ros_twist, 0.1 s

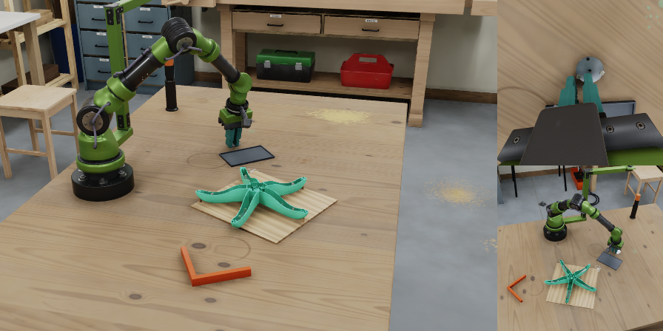R 276 351 19, -17 17 -97, 70 72 0, 13. Camera 788 -1380 809, -23 87 -44, 97 25 -1

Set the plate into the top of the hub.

twist: {linear: {x: -0.008, y: 0.006, z: 0.042}, angular: {x: 0.00, y: 0.00, z: 0.00}}
gripper: {position: 0.013}
